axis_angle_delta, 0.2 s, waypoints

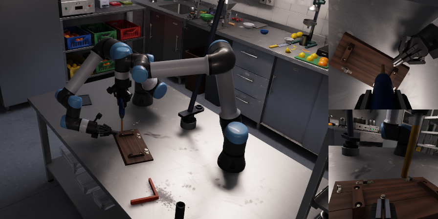R 475 -118 819, -76 62 -20, 60 78 14, 2. L 450 -64 1032, 2 0 -100, 20 -98 0, 32. Camera 1267 1269 1892, -56 -67 -50, -79 62 5

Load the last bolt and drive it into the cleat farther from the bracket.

right position: -0.4 3.2 0.1; rotation: -0.23 0.95 -0.22 8.8; gripper: 0.0
left position: 0.0 0.0 0.1; gripper: 2.3
